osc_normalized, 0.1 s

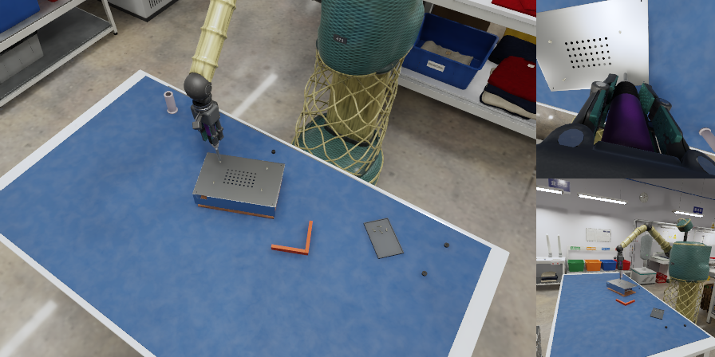R 848 -154 1003, -5 7 -100, 0 -100 -7, 35. Base. Camera 1575 585 2132, -49 -33 -81, -56 83 -1

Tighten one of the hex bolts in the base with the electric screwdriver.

[0.001, -0.001, -0.002, 0.000, 0.000, 0.000, 0.56, 0.000, 0.000, 0.000]
